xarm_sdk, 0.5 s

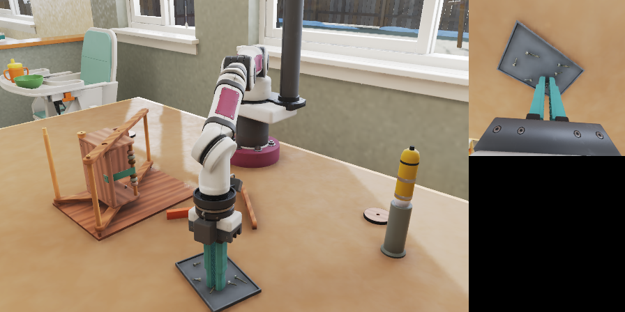R 480 342 777, 5 4 -100, -26 97 2, 7. Camera 865 758 1261, -66 -64 -40, -69 72 0
arm.set_servo_cartesian([480.3, 342.1, 776.6, 178.7, 3.2, -165.0])
arm.set_gripper_position(76)

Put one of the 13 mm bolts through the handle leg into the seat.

arm.set_servo_cartesian([481.0, 340.1, 785.3, 179.0, 3.1, -164.7])
arm.set_gripper_position(5)
